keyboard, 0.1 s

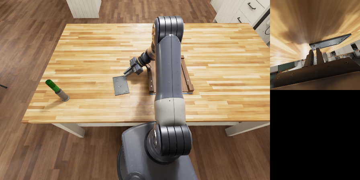R -63 686 539, -75 62 -24, 30 -1 -95, 12. Base. Camera 1480, 0 86 51, 100 0 0

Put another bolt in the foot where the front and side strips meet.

> a4 f3 s1
